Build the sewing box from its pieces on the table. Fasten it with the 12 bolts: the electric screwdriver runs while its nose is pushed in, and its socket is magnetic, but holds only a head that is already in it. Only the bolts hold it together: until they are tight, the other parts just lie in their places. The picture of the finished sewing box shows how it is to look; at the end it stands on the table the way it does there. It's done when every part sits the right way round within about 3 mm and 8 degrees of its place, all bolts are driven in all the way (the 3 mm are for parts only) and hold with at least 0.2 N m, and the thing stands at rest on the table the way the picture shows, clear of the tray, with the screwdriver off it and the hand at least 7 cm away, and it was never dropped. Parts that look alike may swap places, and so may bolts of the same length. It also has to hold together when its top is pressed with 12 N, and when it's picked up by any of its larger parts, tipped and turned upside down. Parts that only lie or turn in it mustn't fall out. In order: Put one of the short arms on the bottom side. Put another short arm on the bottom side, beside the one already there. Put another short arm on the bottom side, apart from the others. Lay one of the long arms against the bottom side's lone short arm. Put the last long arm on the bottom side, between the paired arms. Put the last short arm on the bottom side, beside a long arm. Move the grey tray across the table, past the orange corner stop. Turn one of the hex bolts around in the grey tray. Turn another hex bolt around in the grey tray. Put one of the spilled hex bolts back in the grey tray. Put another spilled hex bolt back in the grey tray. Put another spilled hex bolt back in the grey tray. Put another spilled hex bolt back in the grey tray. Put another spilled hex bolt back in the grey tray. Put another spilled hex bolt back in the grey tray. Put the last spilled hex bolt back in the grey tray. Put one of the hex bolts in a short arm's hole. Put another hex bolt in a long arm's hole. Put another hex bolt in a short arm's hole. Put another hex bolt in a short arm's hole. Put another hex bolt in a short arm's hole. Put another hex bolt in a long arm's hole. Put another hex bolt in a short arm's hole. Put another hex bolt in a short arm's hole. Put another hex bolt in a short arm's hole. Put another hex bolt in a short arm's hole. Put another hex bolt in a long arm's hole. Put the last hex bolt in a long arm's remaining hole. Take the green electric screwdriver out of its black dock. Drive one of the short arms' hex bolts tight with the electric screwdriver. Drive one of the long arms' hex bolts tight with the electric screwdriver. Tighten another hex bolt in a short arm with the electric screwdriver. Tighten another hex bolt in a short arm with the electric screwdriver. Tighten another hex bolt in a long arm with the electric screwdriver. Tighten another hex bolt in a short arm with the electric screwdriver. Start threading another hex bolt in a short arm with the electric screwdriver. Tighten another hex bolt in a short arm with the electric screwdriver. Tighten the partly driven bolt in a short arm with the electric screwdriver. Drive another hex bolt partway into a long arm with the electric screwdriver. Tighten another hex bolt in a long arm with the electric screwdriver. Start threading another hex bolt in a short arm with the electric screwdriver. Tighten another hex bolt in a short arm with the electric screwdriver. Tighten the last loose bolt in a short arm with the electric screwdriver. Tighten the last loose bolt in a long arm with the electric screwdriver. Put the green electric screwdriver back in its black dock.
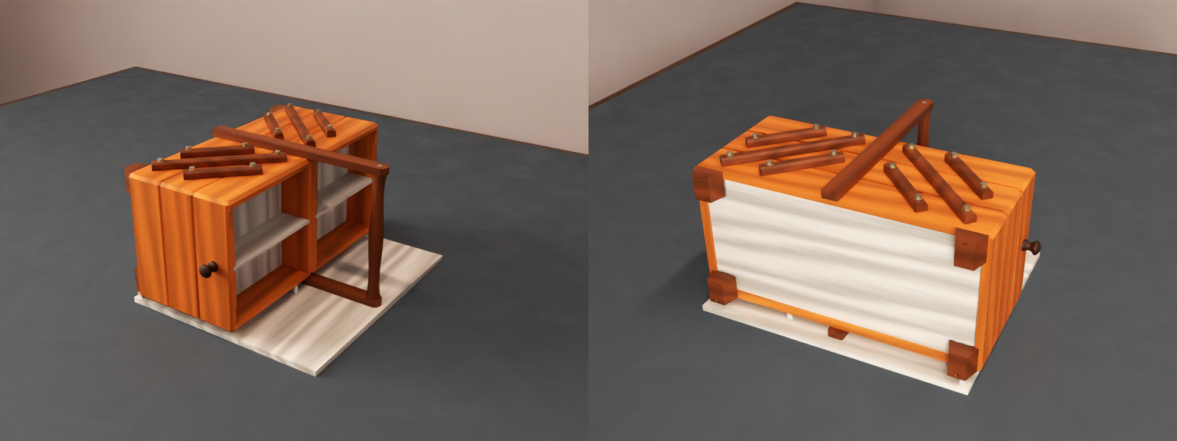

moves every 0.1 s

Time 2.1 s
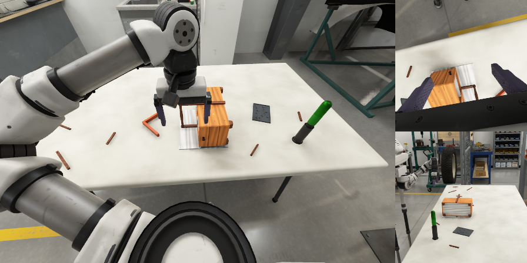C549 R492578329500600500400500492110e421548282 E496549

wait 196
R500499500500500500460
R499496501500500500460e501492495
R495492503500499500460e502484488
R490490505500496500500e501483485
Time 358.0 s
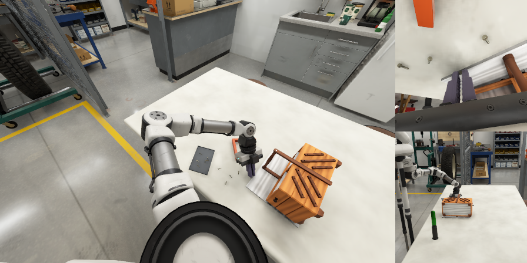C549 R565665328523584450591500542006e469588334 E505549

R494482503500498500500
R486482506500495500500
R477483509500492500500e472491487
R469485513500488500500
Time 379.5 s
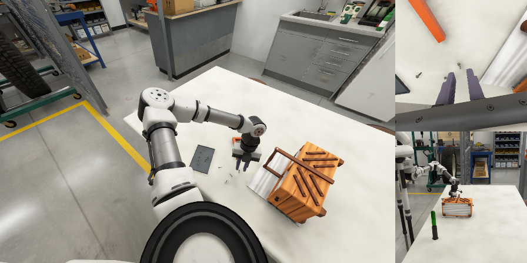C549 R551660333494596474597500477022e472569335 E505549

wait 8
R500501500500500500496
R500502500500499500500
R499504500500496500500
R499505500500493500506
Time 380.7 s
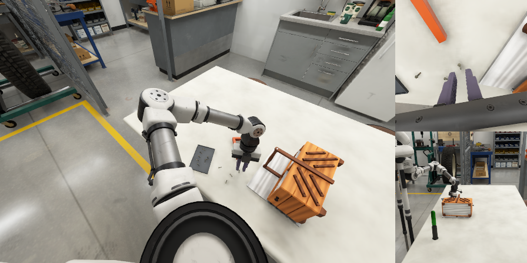C549 R551660333495596474598500479018e472569335 E505549

R500506500500492500506
R501507500500494500500
R501507501500496500500
R500508501
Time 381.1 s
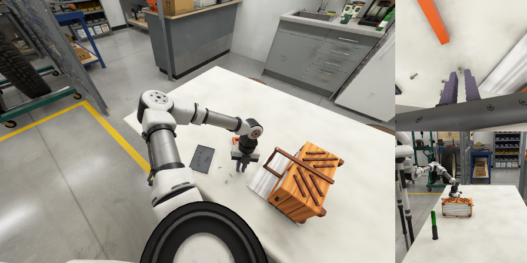C549 R551663333497596474599500488014e471571335 E505549

R500508500501499500500
R500507500
R500505500500500500503
hold
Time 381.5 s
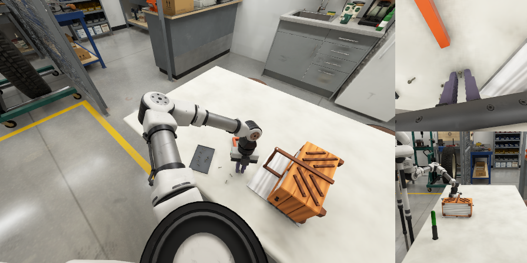C549 R551666334497597474599500489014e472572335 E505549

hold
R500501500500500500496
R501501500500500500496
hold
hold
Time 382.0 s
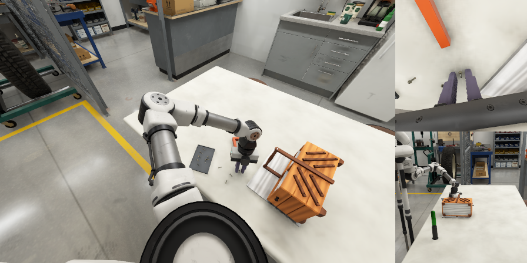C549 R551666334497597474599500489012e472573336 E505549

R500501500500500500497
hold
hold
hold
R500500500500500500497
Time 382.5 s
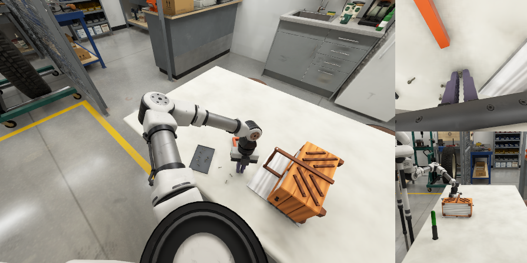C549 R551666334497597474599500489009e472573335 E505549

hold
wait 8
R500499500
R500496500
R499492500
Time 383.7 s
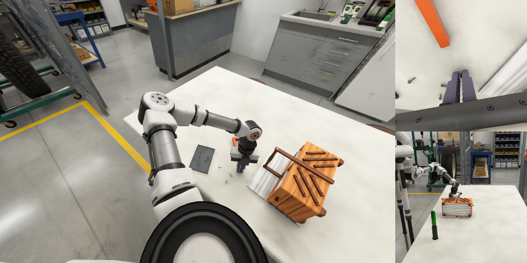C549 R551665334497597474599500489006e472572335 E505549

R499488500
R497486502500498500500
R493484505500495500500
R488485508500490500500
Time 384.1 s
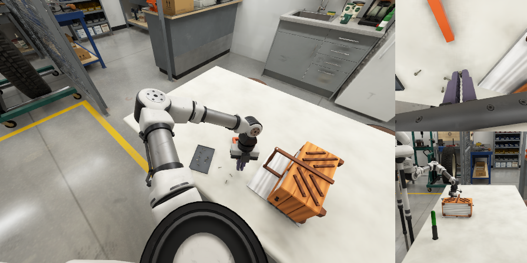C549 R550660335498597474600500492006e469569334 E505549

R485488510500486500500
R483492513500483500500
R481494515500481500500
R480496517500481500500
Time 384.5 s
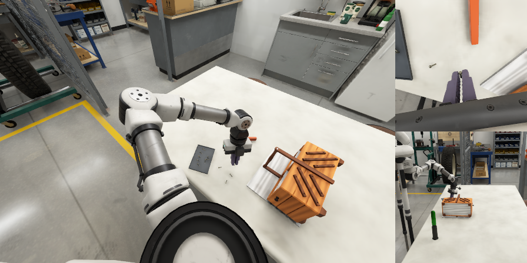C549 R543656339504597475599500515006e461565330 E505549

R479497517500481500500e478501487
R479499517500481500500
R479501516500481500500
R479502516500481500500
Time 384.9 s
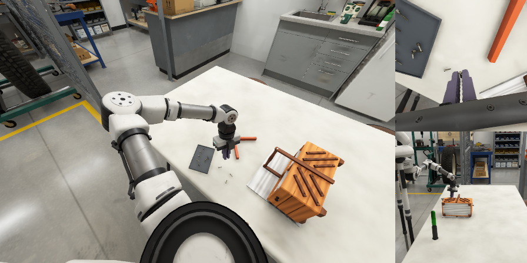C549 R536655346510597476592500538006e452565324 E505549

R478502516500481500500
R478503517500481500500
R478504517500481500500
R480505516500482500500
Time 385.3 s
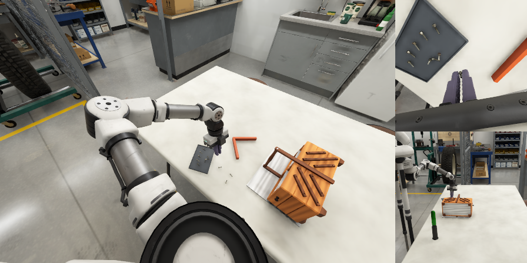C549 R526656353517597480576500565006e446565319 E505549

R481506515500483500500
R484508512500485500500
R487511510500489500500
R491512507500493500500
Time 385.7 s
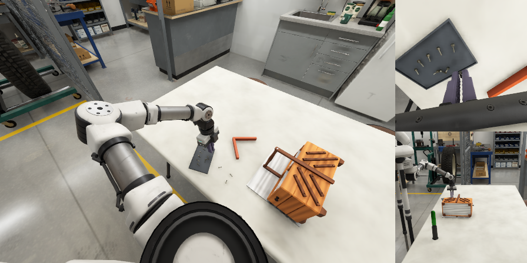C549 R519660359521597484561500579006e442566316 E505549

R495511504
R498509502
R499507500
R499506500
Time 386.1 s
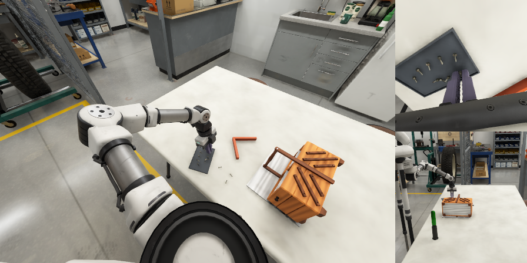C549 R517663360521597485559500581006e442568316 E505549

R500506500
R500504500500500500506
R501502500
hold
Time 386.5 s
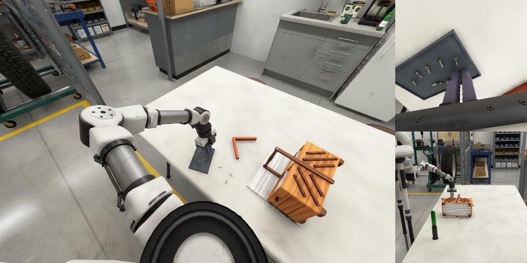C549 R517665360521597485558500581006e442569317 E505549

hold
hold
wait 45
R500500500
R500498500
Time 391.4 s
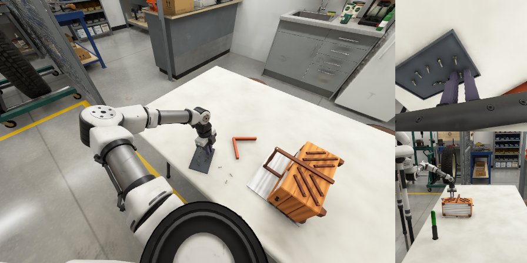C549 R517665360521597485559500581012e442569317 E505549

R500494500500500500510
R500490500
R501487498
R504484493500502500500
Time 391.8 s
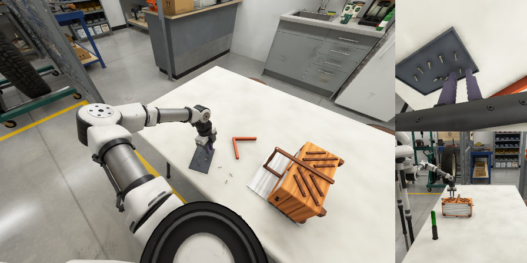C549 R518662359521597485559500581022e442567316 E505549

R508483488500504500500
R514485479499507499500
R520488472499510499500
R525492466499512498500
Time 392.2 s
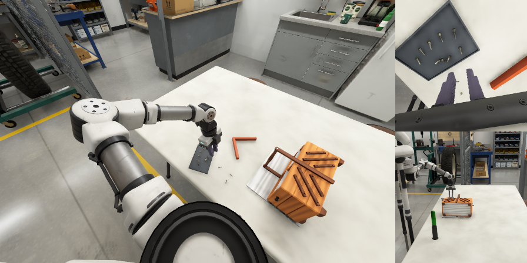C549 R522656353521596483564500577022e442563316 E505549

R528495464499513498500
R527499464498512499500
R524502467498511499500e511505511
R521506471498509499500
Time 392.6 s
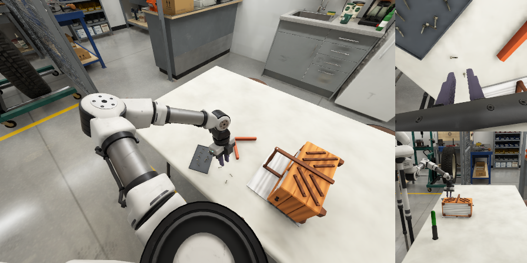C549 R533654339519596478577500564022e446563319 E505549

R518508476499508499500
R514510483499506500500
R511510488
R506509494500501500500
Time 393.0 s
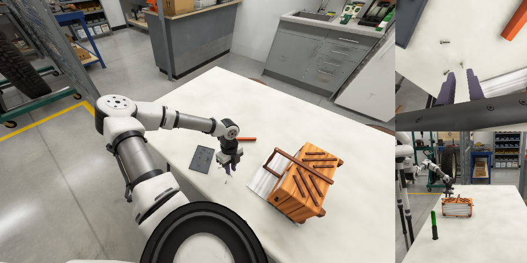C549 R540659329517595474583500556022e450566323 E505549

R503507498
hold
R500501500
hold
hold
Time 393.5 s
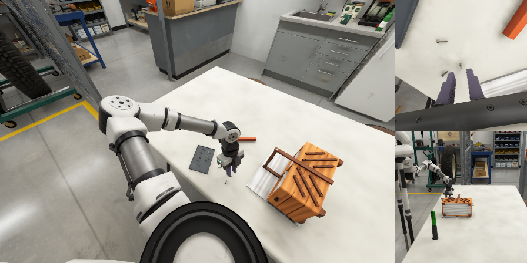C549 R541661329517595475583500556022e451567324 E505549

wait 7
R500501500500500500496
R500503500
R500505500500501500500
R500507500500501500496
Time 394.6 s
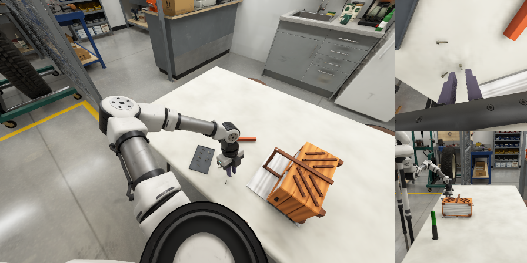C549 R541662329517595475583500555018e451568324 E505549

R500509500
R500509500
R501507500
R501506500
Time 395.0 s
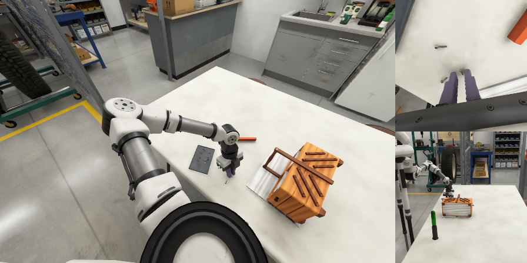C549 R541665329517595474584500555014e452570325 E505549

R501505501
R500503501500501500503
hold
R500501500500500500500
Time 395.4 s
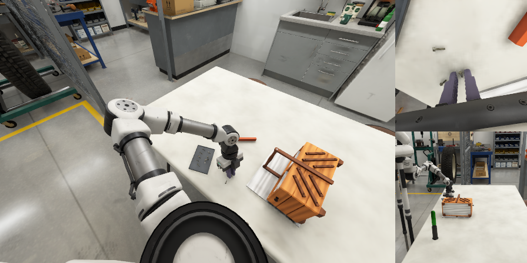C549 R541667329517595474584500554014e452571325 E505549

R500501500500499500496
hold
R500501500500500500496
hold
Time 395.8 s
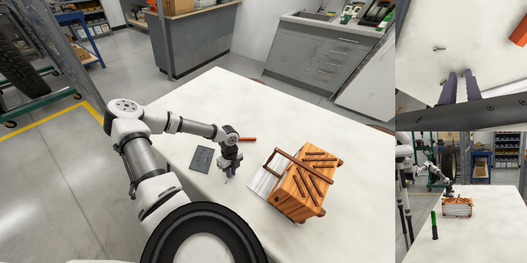C549 R541667329517595474584500555017e452571325 E505549

hold
R500501500500500500497
R500501500500500500497
hold
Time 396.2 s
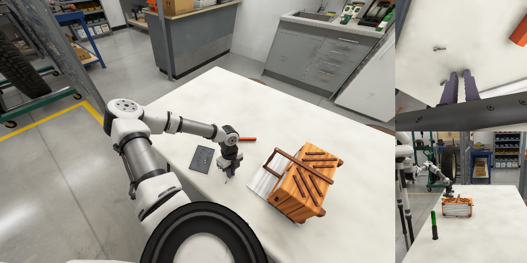C549 R541667329517595474584500555013e452571325 E505549

hold
R501501500500500500506
R500501500500500500497
R500501500500500500497
R500500500
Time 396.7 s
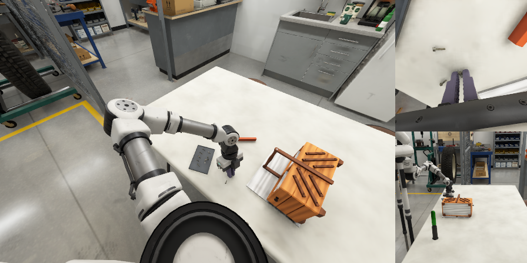C549 R541667329517595475584500555009e452571325 E505549

hold
R500500500500500500506
R500500500500500500506
hold
hold
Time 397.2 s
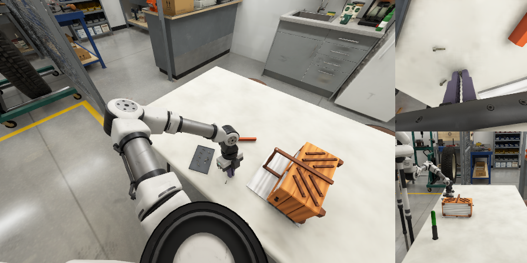C549 R541667329517595474584500555006e452571325 E505549

hold
hold
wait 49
R500499500
R500497500
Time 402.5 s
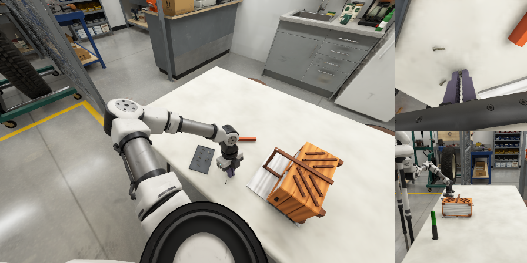C549 R541667329517595474584500555006e452571325 E505549

R500494500
R500490500
R498487501
R493485502500498500500
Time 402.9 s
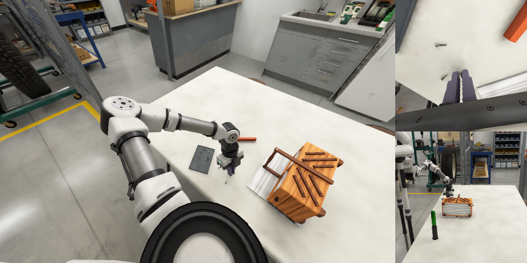C549 R540662329517595475584500555006e451568324 E505549

R487485505500496500500
R478487510500493500500
R471491514499491500500
R463495517499488500500
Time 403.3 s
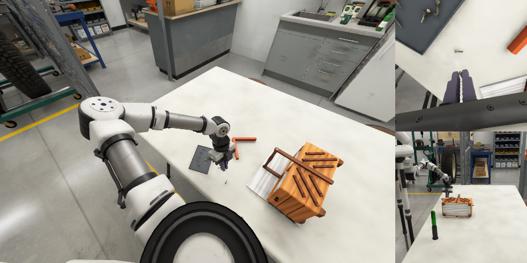C549 R531657334520595476577500564006e444564318 E505549

R460498518500487500500
R461501518500487500500
R465504516500488500500
R469507514500490500500
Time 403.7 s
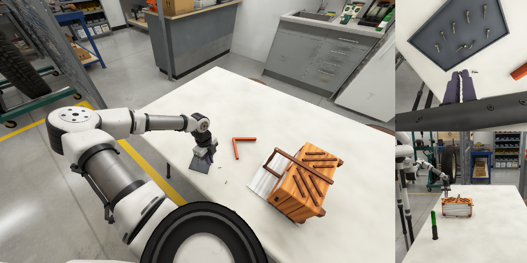C549 R517658340524595480566500575006e435563308 E505549

R474509511500492500500
R481511509500494500500
R488511506
R494510503500499501500e498508498
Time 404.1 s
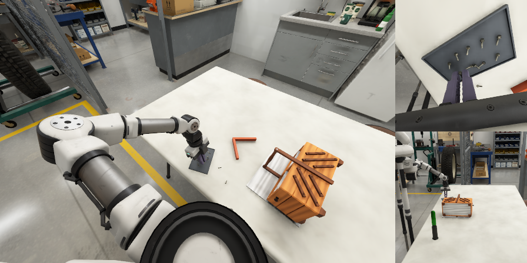C549 R508662344525595482559500581006e431565304 E505549

R497508501
R499507500
R500505500
R500506500
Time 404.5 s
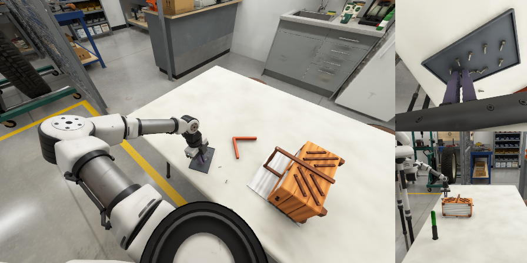C549 R507663344525595482559500581006e431565304 E505549

R500505500500499500514
R500503500500500500506
hold
R500501500500500500500
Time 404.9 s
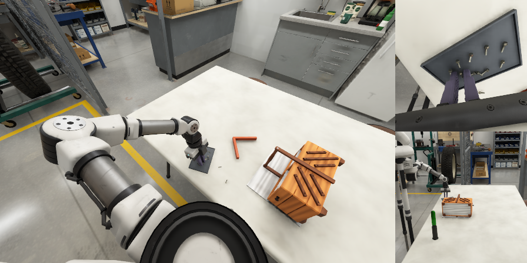C549 R507664344525595482559500581011e431566304 E505549

hold
R500501500500500500496
hold
hold
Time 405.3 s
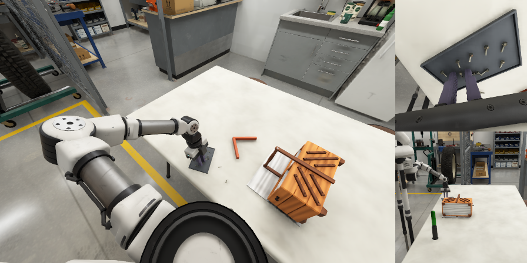C549 R507664344525595482559500581016e431566304 E505549

R501501500500500500496
hold
hold
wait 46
R500500500
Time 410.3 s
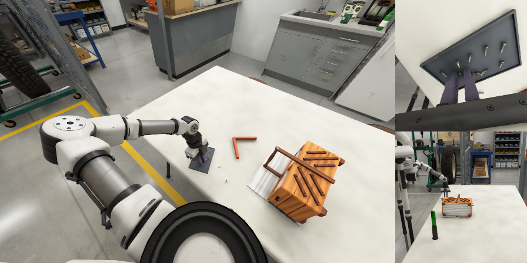C549 R508664344525595482559500581012e431566304 E505549

R500497500
R500494500500500500510
R500489499
R501486498500502500500
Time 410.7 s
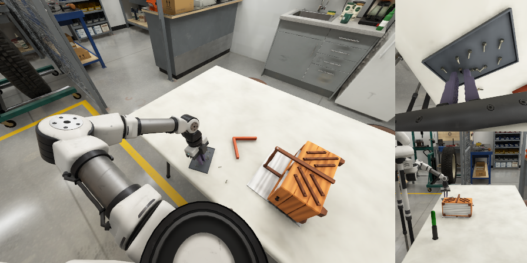C549 R508661344525595482559500581012e431565303 E505549

R504485496500506500500
R507486493500510500500
R508489491500515500500
R509492490500517500500
